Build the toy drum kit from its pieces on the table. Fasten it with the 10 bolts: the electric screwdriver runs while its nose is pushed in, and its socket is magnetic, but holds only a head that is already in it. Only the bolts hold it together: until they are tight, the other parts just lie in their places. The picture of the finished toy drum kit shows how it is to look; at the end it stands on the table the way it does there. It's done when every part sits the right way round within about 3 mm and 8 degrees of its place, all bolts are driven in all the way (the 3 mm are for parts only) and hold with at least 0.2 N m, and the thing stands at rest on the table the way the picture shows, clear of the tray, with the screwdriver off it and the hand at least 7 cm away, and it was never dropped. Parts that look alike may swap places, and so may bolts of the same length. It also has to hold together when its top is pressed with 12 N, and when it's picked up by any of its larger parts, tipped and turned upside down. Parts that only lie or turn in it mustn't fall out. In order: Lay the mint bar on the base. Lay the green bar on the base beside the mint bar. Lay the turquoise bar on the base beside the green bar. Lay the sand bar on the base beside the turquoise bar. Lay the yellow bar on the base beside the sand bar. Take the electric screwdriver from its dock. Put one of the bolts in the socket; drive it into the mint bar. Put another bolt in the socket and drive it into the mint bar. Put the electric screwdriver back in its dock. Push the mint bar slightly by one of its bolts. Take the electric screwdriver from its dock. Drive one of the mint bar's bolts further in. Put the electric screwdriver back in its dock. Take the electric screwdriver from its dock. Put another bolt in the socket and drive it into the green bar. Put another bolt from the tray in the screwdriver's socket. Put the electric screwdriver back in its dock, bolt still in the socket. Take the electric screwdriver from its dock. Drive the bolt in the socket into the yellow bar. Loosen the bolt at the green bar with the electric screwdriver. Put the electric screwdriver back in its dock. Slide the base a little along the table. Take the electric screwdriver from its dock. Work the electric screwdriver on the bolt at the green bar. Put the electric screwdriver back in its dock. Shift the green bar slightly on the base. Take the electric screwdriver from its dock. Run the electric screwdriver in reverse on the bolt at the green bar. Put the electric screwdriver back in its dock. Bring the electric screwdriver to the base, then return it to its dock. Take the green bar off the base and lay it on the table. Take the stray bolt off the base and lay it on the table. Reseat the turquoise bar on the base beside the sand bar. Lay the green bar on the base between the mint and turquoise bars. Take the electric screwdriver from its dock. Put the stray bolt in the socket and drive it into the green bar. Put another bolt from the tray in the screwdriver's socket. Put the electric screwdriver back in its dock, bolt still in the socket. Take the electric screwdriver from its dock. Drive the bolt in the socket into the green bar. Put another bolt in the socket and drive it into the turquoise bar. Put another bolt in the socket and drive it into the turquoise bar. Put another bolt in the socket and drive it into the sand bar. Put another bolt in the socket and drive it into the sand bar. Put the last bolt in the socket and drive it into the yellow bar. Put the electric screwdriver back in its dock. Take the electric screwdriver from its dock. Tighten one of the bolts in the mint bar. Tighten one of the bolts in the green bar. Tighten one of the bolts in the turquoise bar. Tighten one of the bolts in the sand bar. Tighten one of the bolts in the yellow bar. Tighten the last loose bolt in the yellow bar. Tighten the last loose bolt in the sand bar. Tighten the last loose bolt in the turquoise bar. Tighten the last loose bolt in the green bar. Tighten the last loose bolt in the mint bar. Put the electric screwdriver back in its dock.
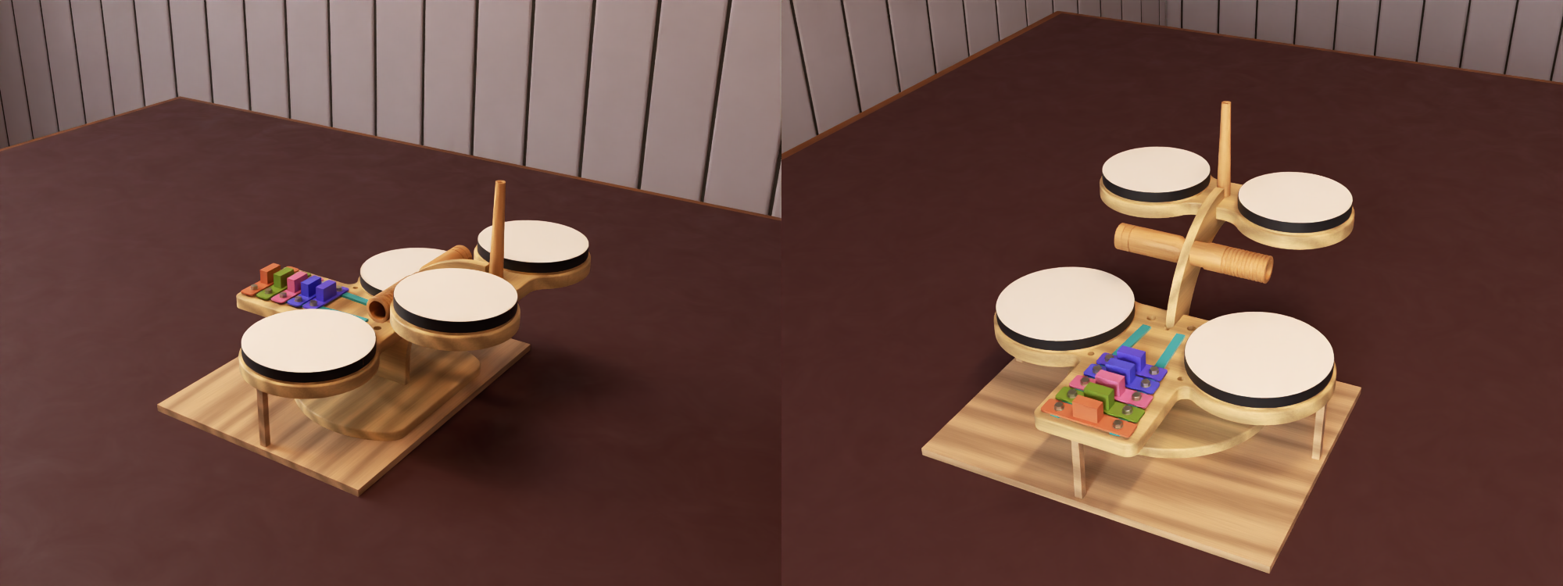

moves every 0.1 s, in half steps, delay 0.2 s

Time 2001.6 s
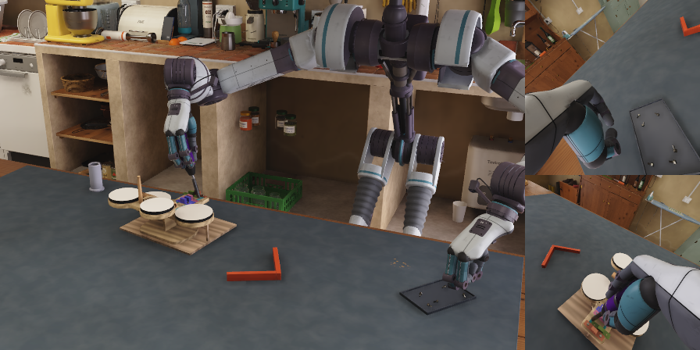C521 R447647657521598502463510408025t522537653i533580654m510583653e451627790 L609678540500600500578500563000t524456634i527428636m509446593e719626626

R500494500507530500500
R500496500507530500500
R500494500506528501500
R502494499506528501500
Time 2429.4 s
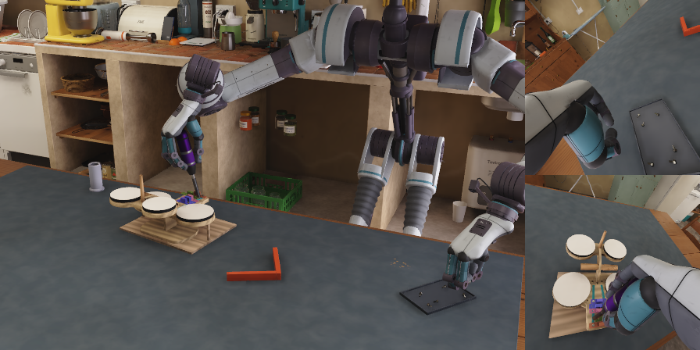C521 R447649659524597501412522458025t522536653i533580654m509582654e451633777 L609678541500600500578500562000t524456634i527428636m509446593e719626626

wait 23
Rm500488496
hold
R500496500
R500494500i498488496
R500494500t503525492
hold
hold
hold
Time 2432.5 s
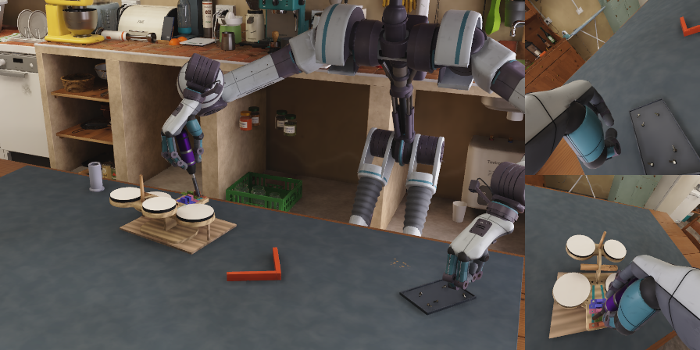C521 R447648659524597501412523458025t522536653i533580654m509582654e451633776 L609678541500600500578500562000t524456634i527428636m509446593e719626626

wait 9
Rt502525492
hold
hold
hold
hold
hold
R499498503
R499500503
R501500502
hold
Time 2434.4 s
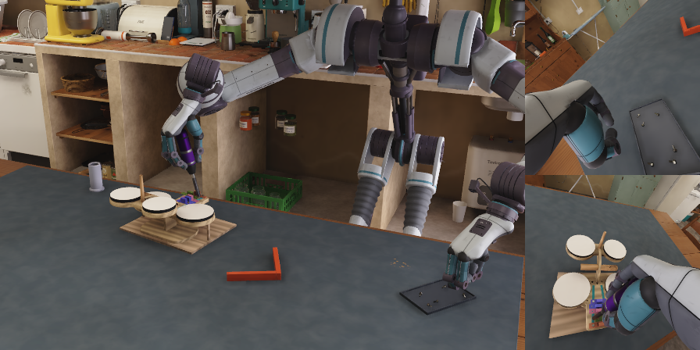C521 R447648659524597501412523458025t522536653i533580654m509582654e451633777 L609678540500600500578500562000t524456634i527428636m509446593e719626626

R502500499
R500500500500496500500
R501500502497488499500
R501500502496480500500m500488495
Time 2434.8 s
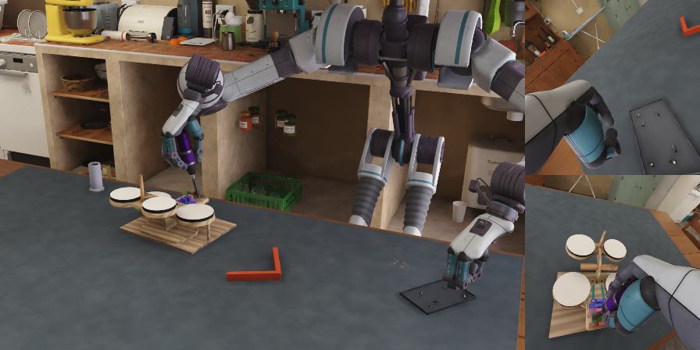C521 R447649659524597501412522457025t522536653i533580654m509582654e451633777 L609678540500600500578500563000t524456634i527428636m509446593e719626626

R503500501496476500500
R502500499494474499500
R500500500494474499500t502526491
R501500502494474499500
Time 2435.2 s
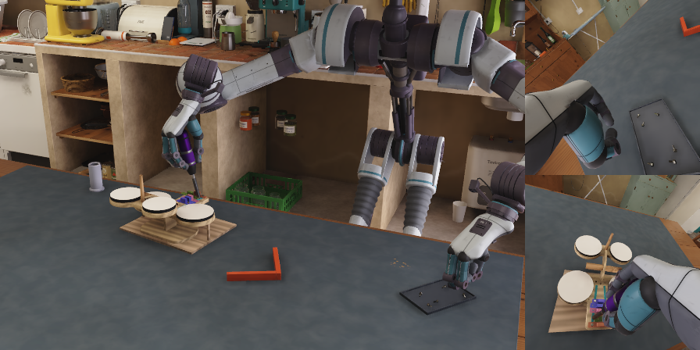C521 R447649659524597502422520441025t522536653i533580654m509582654e451631781 L609678541500600500578500562000t524456634i527428636m509446593e719626626

R499500503493476500500
R499500503493476500500t502527491i498487496
R498500501494476499500m499487495
R499500498494476499500
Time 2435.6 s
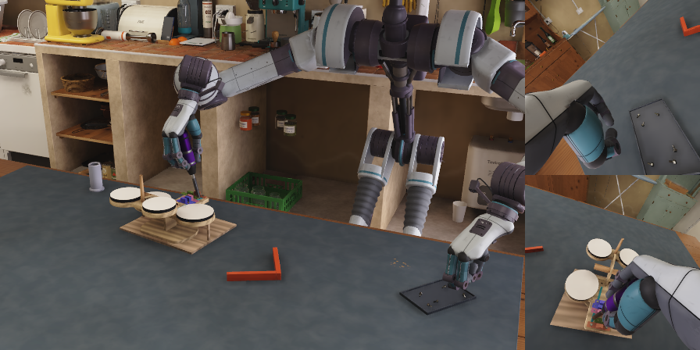C521 R447649659523597502432518429025t522536653i533580654m509582654e451629786 L609678541500600500578500562000t524456634i527428636m509446593e719626626

R499500498494476499500
R500500500494476499500
R503500501494476499500
R503500501494474501500
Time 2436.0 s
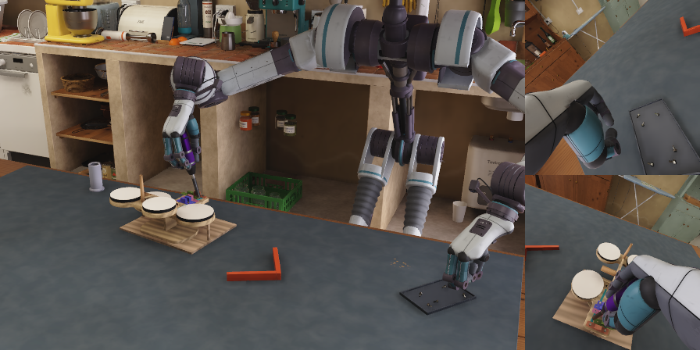C521 R447649659523597503448515416025t522536653i533580654m509582654e451629789 L609678541500600500578500562000t524456634i527428636m509446593e719626626

R503498501494474501500
R501500502494476499500
R498500501494476499500
R498500501494476499500
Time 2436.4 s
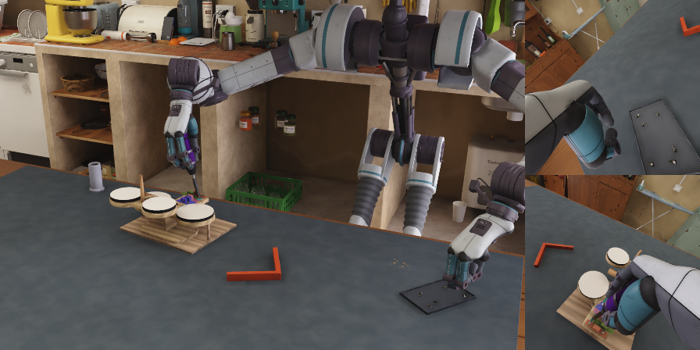C521 R447649659522597503462511408025t522536653i533580654m509582654e452628791 L609678541500600500578500562000t524456634i527428636m509446593e719626626

R500500500494476499500
R500498500494476499500t501527491
R500500500494474499500
R500500500496474500500
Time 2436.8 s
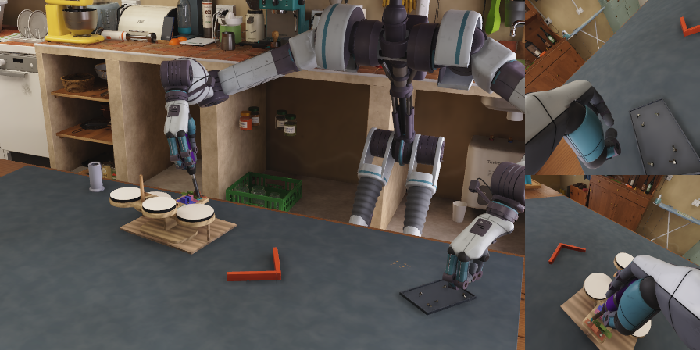C521 R447649659522597503482507402025t522536653i533580654m509582654e452629791 L609678541500600500578500563000t524456634i527428636m509446593e719626626

R500498500496476500500t502527491m500487495
R500496500496480500500
R500498500497488499500
hold
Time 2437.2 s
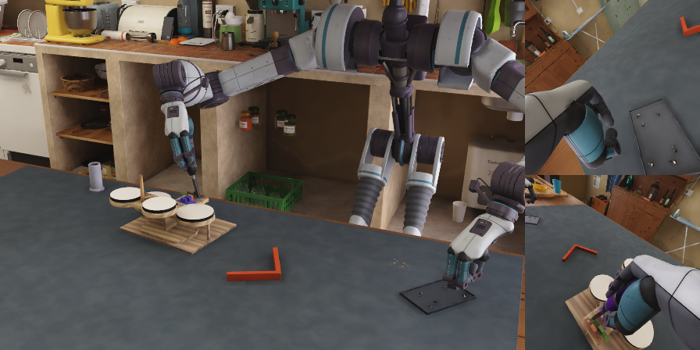C521 R447649659521598503497504400025t522536653i533580654m509582654e452630790 L609678540500600500578500563000t524456634i527428636m509446593e719626626

hold
hold
hold
hold
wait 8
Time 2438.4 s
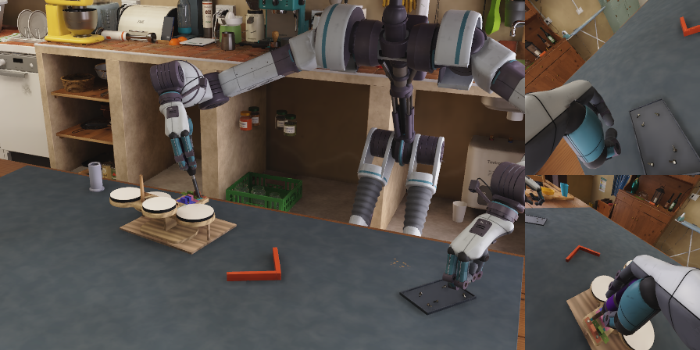C521 R447649659522598503498504400025t522536653i533580654m509582654e452630789 L609678541500600500578500562000t524456634i527428636m509446593e719626626

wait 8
R500496500
hold
R500494500
hold
hold
R498492501
hold
hold
hold
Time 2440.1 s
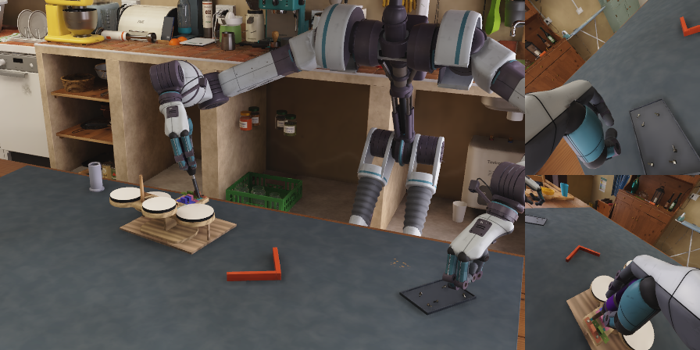C521 R447649659522598503498504400025t522536653i533580654m509582654e452630789 L609678540500600500578500563000t524456634i527428636m509446593e719626626

hold
hold
Rt503527491
hold
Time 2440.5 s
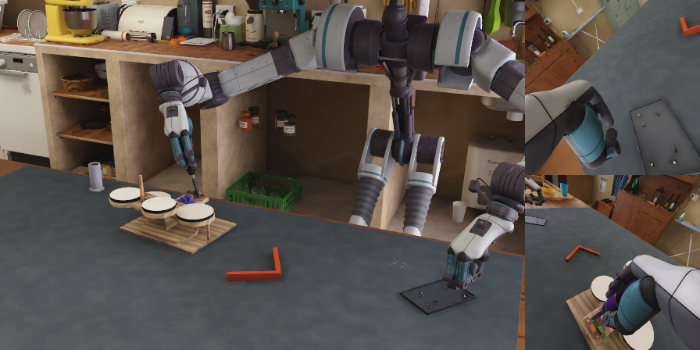C521 R447649659522598503498504400025t522536653i533580654m509582654e452630789 L609678540500600500578500563000t524456634i527428636m509446593e719626626

hold
hold
hold
R503502501
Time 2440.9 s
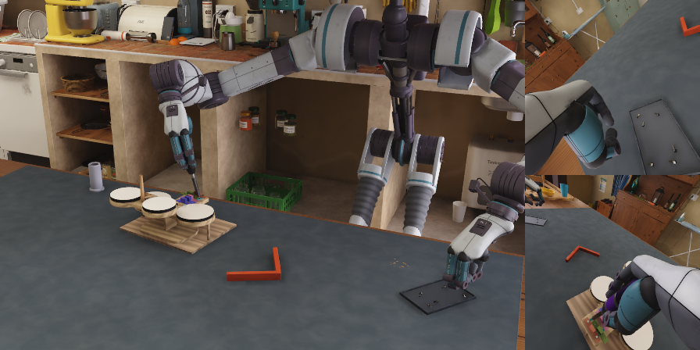C521 R447648659522598503498504400025t522536653i533580654m509582654e452630789 L609678541500600500578500562000t524456634i527428636m509446593e719626626

R503502501
R503502501
hold
hold
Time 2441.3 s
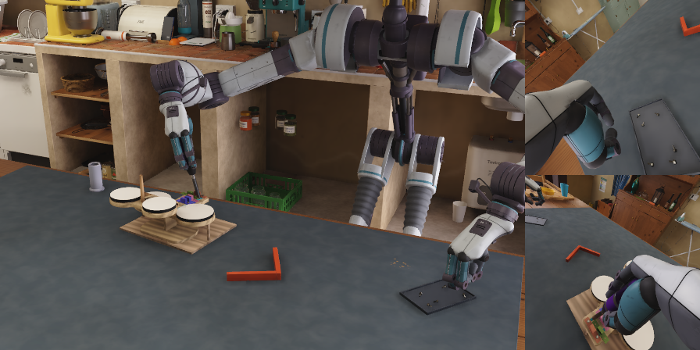C521 R447649659522598503498504400025t522536653i533580654m509582654e452630789 L609678541500600500578500563000t524456634i527428636m509446593e719626626

hold
R500498500
hold
hold
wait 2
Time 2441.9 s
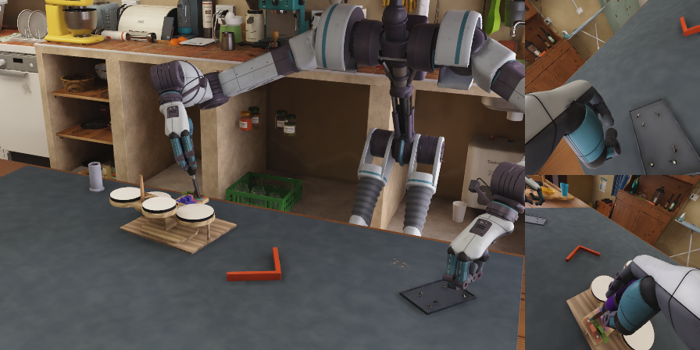C521 R447649659522598503498504400025t522536653i533580654m509582654e452630789 L609678541500600500578500562000t524456634i527428636m509446593e719626626

hold
hold
Rt502527491
hold
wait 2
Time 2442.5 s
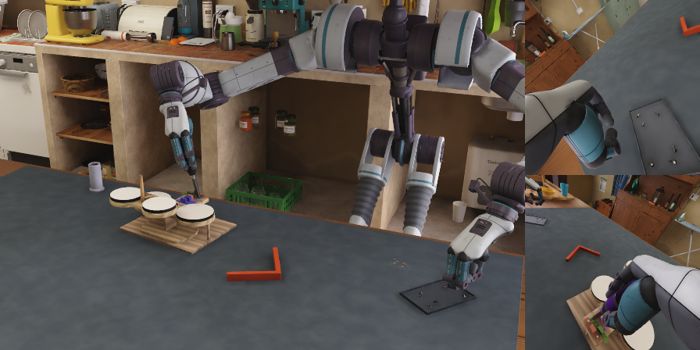C521 R447649659522598503498504400025t522536653i533580654m509582654e452630789 L609678541500600500578500562000t524456634i527428636m509446593e719626626

hold
R500498500502508499500
R500500500504520500500
R501500502506528501500
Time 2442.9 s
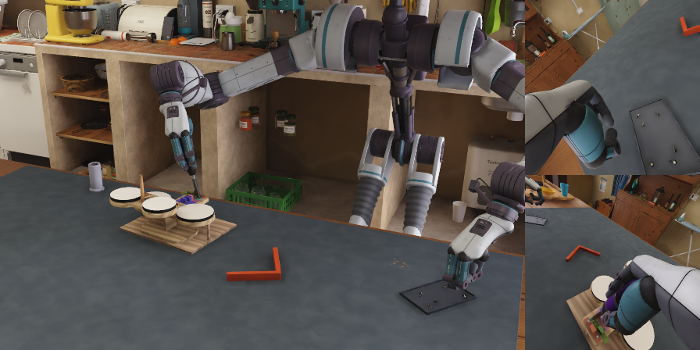C521 R447649659522598503496504400025t522536653i533580654m509582654e452630789 L609678541500600500578500562000t524456634i527428636m509446593e719626626

R503500501507530500500
R502498499506528499500
R500500500506528499500
R500500500506528501500
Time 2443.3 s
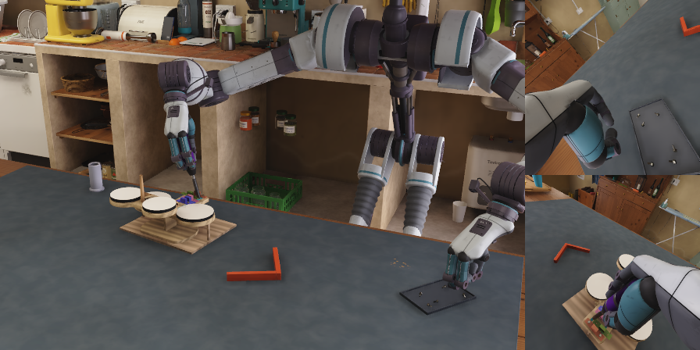C521 R447649659523597503476509403025t522536653i533580654m509582654e452629791 L609678541500600500578500563000t524456634i527428636m509446593e719626626

R500500500506528501500
R502498499507528500500
R502498499507530500500
R500498500507530500500
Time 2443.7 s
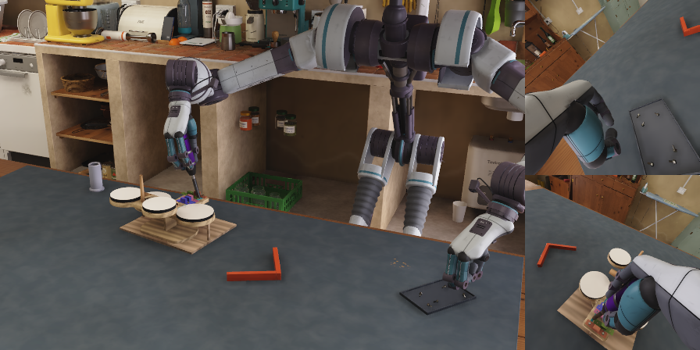C521 R447649659523597503457513411025t522536653i533580654m509582654e451628791 L609678541500600500578500563000t524456634i527428636m509446593e719626626

R500500500507528500500
R500500500506528501500
R502498499506528501500
R502500499507528500500
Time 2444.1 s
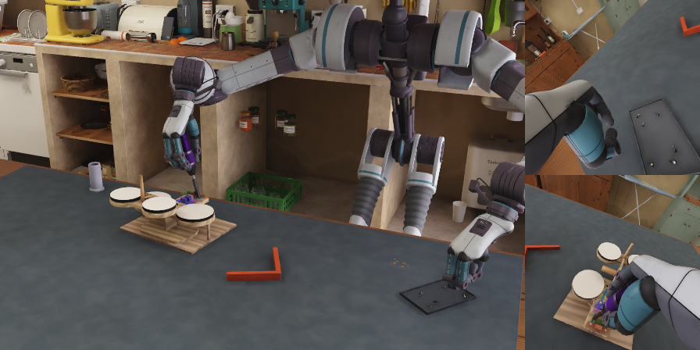C521 R447649659524597502439517423025t522536653i533580654m509582654e451628788 L609678541500600500578500563000t524456634i527428636m509446593e719626626

R502500499507528500500
R500500500507528500500
R500498500507528500500
R500498500507528500500t503527491
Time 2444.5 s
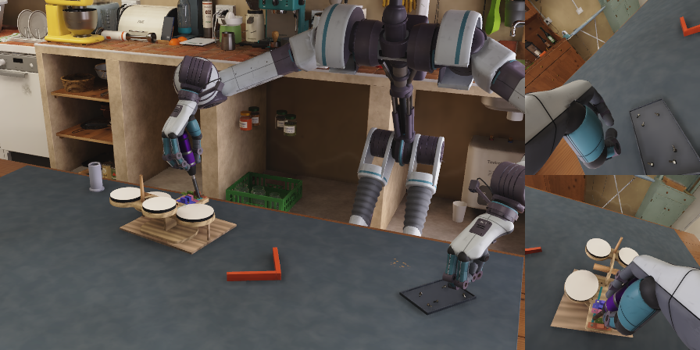C521 R447649659524597501423520440025t522536653i533580654m509582654e451629784 L609678541500600500578500563000t524456634i527428636m509446593e719626626

R500500500507528500500
R500500500507528500500
R502500499507528500500
R502500499506520501500
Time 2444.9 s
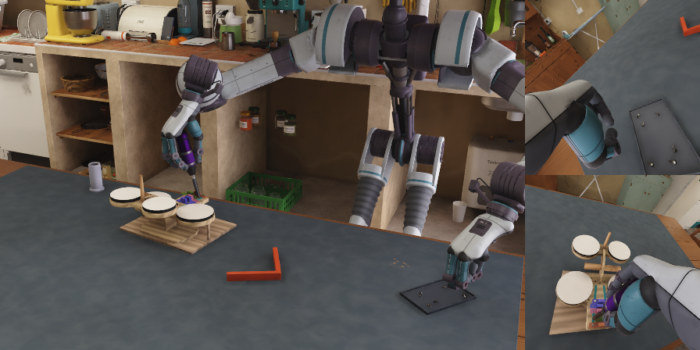C521 R447649659525597501412523458025t522536653i533580654m509582654e451631779 L609678541500600500578500563000t524456634i527428636m509446593e719626626

hold
hold
R501500502502500499500
hold
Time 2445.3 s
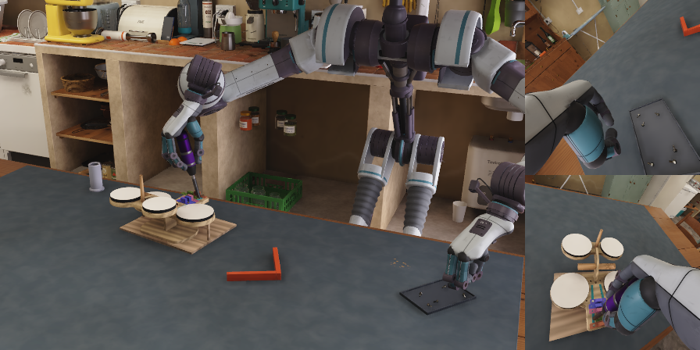C521 R447649659524597501410523464025t522536653i533580654m509582654e451632775 L609678541500600500578500562000t524456634i527428636m509446593e719626626

R500500500
hold
Re503510498
hold
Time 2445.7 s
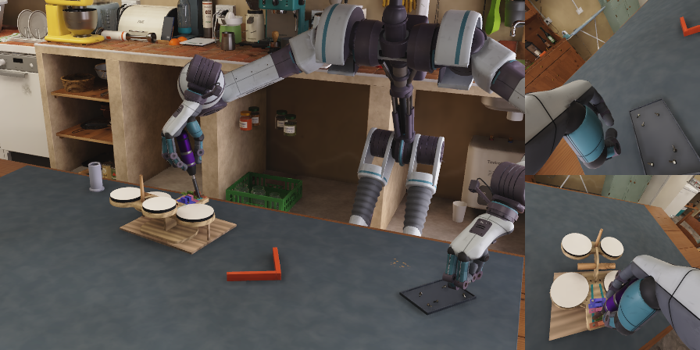C521 R447649659524597501410523464025t522536653i533580654m509582654e451632775 L609678541500600500578500562000t524456634i527428636m509446593e719626626

hold
hold
hold
hold
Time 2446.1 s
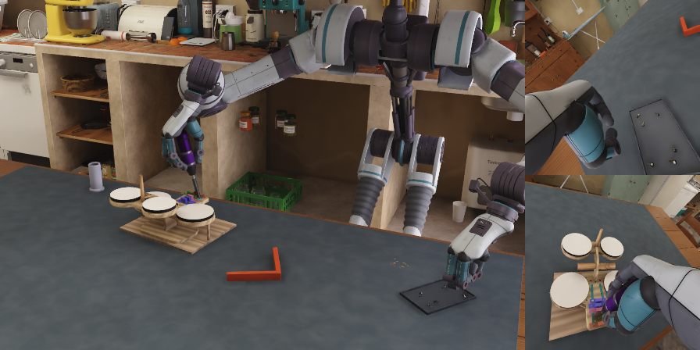C521 R447649659524597501410523464025t522536653i533580654m509582654e451634775 L609678541500600500578500562000t524456634i527428636m509446593e719626626

hold
hold
R500496500e495488503
Rt504527491e490478506
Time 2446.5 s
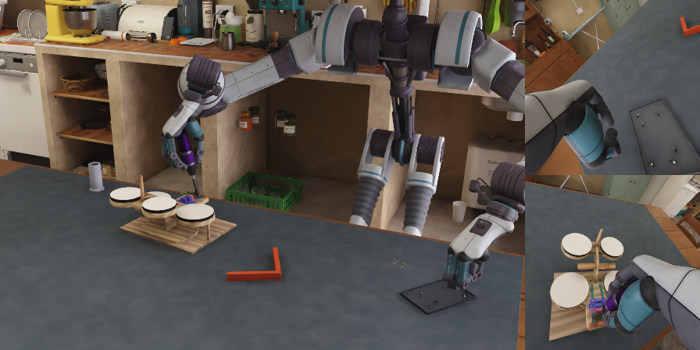C521 R447649659524597501410523464025t522536653i533580654m509582654e451634775 L609678541500600500578500563000t524456634i527428636m509446593e719626626

R498494501e489474509
R499494503e491478508
R501492502t503527491
hold
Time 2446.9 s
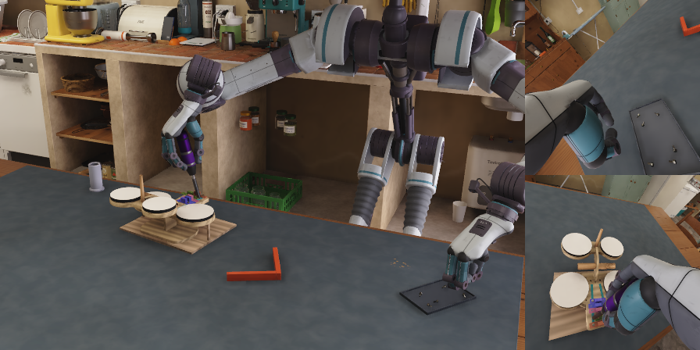C521 R447649659524597501410523464025t523536653i533580654m509582654e449629776 L609678540500600500578500563000t524456634i527428636m509446593e719626626

Rt502527491
R500492500
hold
hold
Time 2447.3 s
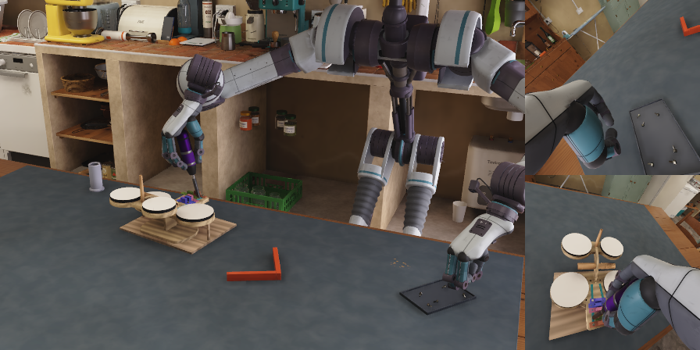C521 R447649659524597501410523464025t523536653i533580654m509582654e449629776 L609678540500600500578500562000t524456634i527428636m509446593e719626626

hold
hold
hold
hold
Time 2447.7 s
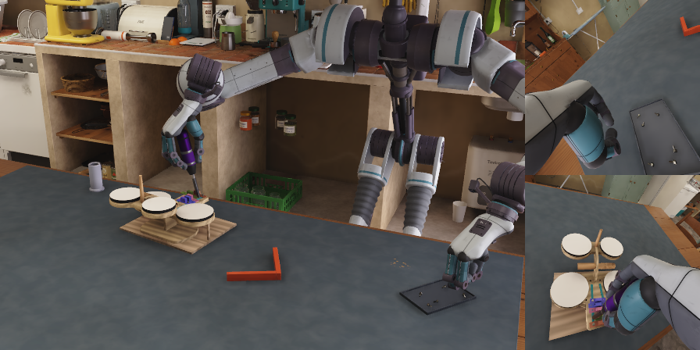C521 R447648659524597501410523464025t522536653i533580654m509582654e449629776 L609678540500600500578500562000t524456634i527428636m509446593e719626626

hold
hold
hold
hold
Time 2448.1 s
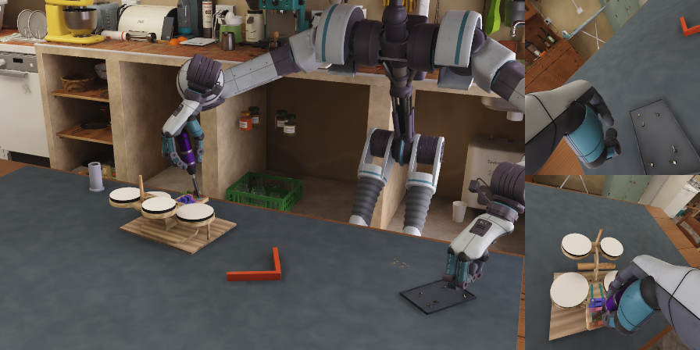C521 R447648659524597501410523464025t522536653i533580654m509582654e449629776 L609678540500600500578500563000t524456634i527428636m509446593e719626626

R501496502
R501498502
R500498500
hold
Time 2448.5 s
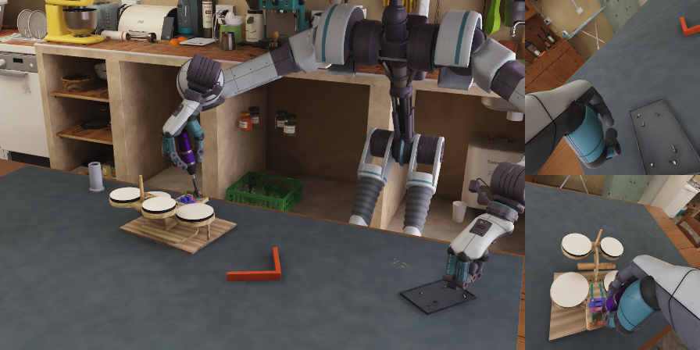C521 R447649659524597501410523464025t522536653i533580654m509582654e449629777 L609678540500600500578500562000t524456634i527428636m509446593e719626626

hold
hold
hold
hold
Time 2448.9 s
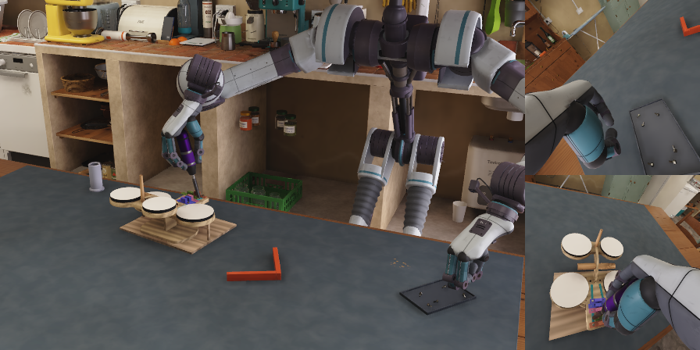C521 R447649659524597501410523464025t522536653i533580654m509582654e449629776 L609678540500600500578500562000t524456634i527428636m509446593e719626626

R500498500
hold
hold
hold
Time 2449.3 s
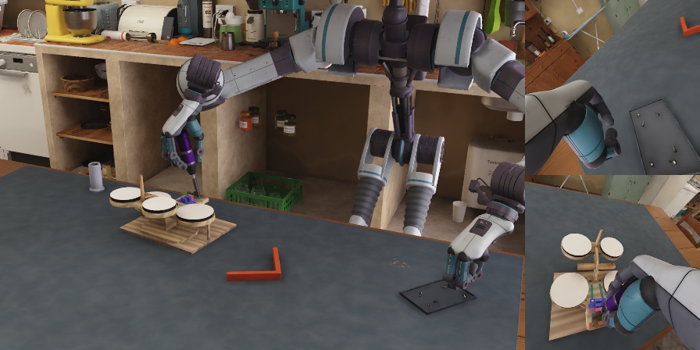C521 R447648659525597501410523464025t522536653i533580654m509582654e449629776 L609678541500600500578500562000t524456634i527428636m509446593e719626626

hold
Rt501527491
hold
hold
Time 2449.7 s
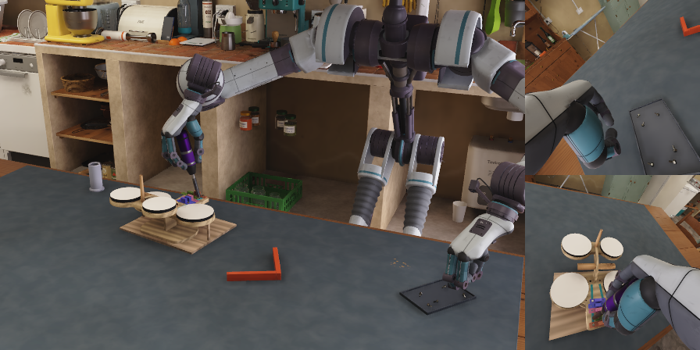C521 R447648659525597501410523464025t522536653i533580654m509582654e449629776 L609678541500600500578500562000t524456634i527428636m509446593e719626626

hold
hold
R500498500498492501500
R501498502496482500500
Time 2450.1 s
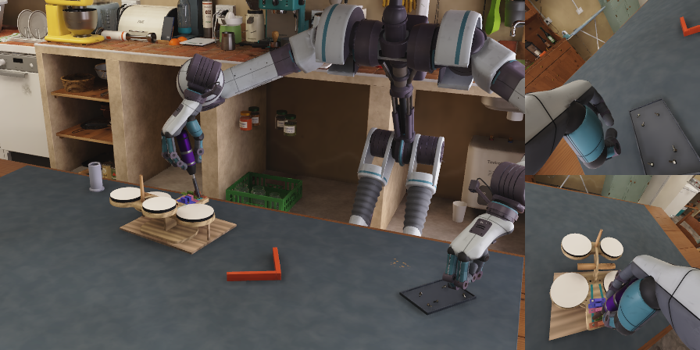C521 R447648659524597501410523464025t522536653i533580654m509582654e449629776 L609678541500600500578500563000t524456634i527428636m509446593e719626626

R501498502493468500500
R501498502490458499500
R501500502487446498500
R499500503486436500500
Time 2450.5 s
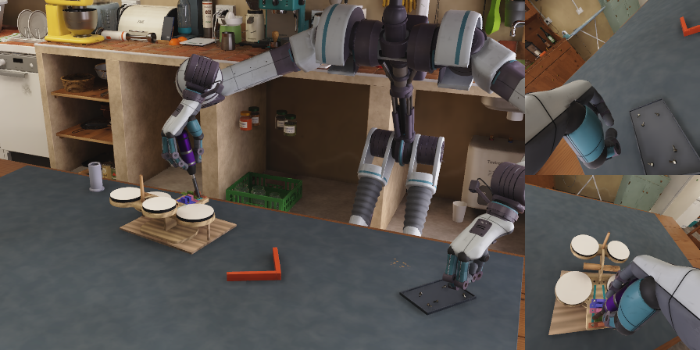C521 R447648659524597502422521441025t522536653i533580654m509582654e449626782 L609678541500600500578500562000t524456634i527428636m509446593e719626626

R499500503483426499500
R501500502480418498500t502527491
R499500503480416498500
R499500503480416498500
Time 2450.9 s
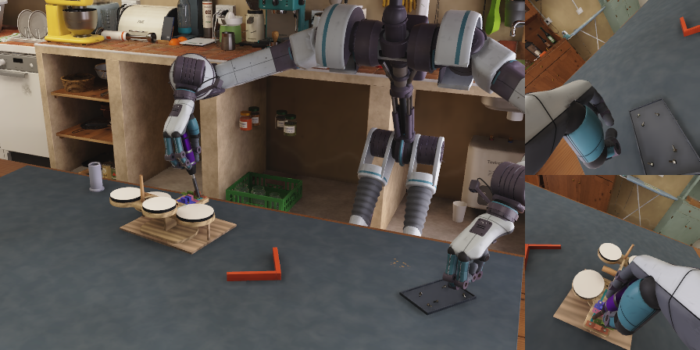C521 R447648659522598503465511407025t522536653i533580654m509582654e449621792 L609678541500600500578500562000t524456634i527428636m509446593e719626626

R499500503482416497500
R501500502482416497500
R500500500483422496500
R502500499485430498500
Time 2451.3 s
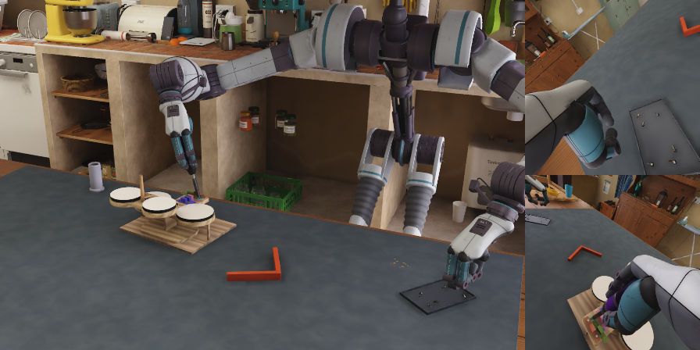C521 R447648660520598503516500401025t522536653i533580654m509582654e450625790 L609678541500600500578500563000t524456634i527428636m509446593e719626626

R502500499490444499500
R502500499493458500500
R502498499497476499500
hold
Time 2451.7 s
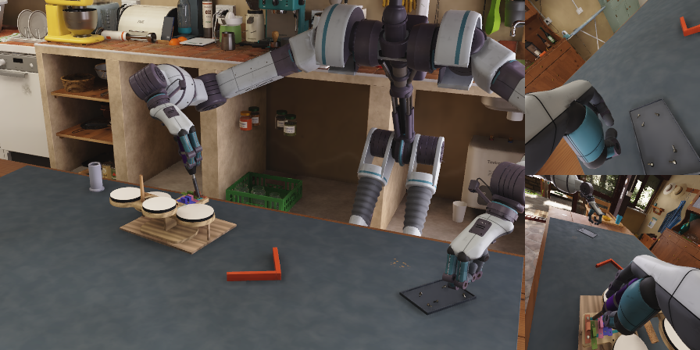C521 R447648660520598502555491417025t522536653i533580654m509582654e450631780 L609678541500600500578500562000t524456634i527428636m509446593e719626626

hold
hold
hold
hold
hold
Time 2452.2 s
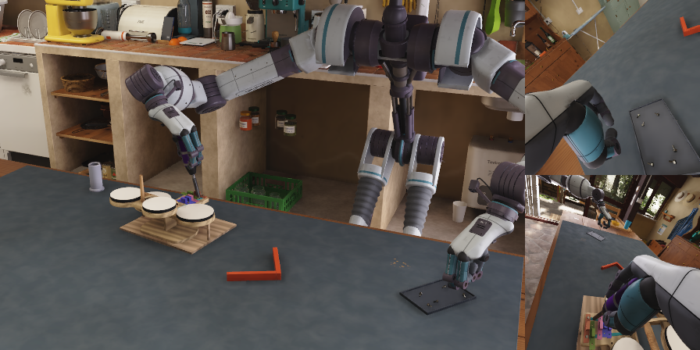C521 R447648660520598503558491419025t522536653i533580654m509582654e450631778 L609678541500600500578500562000t524456634i527428636m509446593e719626626

hold
Rt503527491
hold
hold
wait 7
